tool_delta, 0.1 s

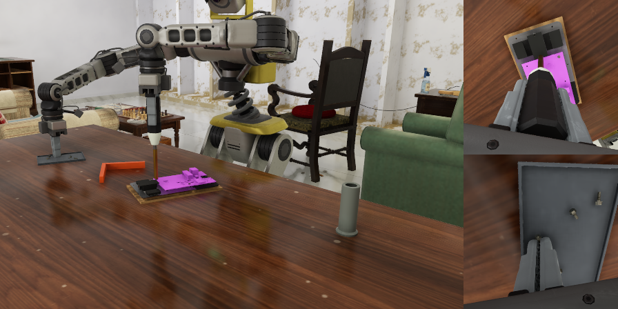R -590 419 1425, 0 100 0, 64 0 -77, 2. L -199 232 1118, 0 100 0, 4 0 100, 34. Base. Camera 1194, 0 28 96, 100 -2 0

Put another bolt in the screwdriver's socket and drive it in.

R500500500500500500498 L500500498500500500467 B500500500
